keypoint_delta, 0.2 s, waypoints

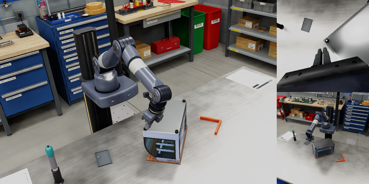R -27 843 1131, -32 92 24, 63 2 78, 6. Base. Camera 1088, -4 50 87, 100 9 0

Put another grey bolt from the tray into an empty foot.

R537491505527510489521510480 B500500500
